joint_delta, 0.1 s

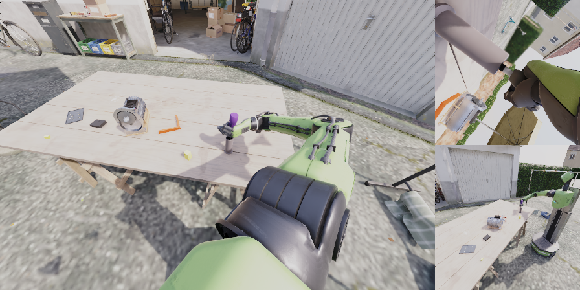R joints -26 74 72 67 -33, 445 -469 156, 98 18 -5, -19 98 -10, 0, tips 18 61 118, 15 66 125, 6 41 75, -9 37 69. Torso joints 650. Base. Head -48 50. Camera 102 -59 641, 43 -48 -77, -74 -67 0

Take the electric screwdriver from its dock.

R497497501498497500t501518489i506468485m500500497r500502495 T528 B500500500 E500500
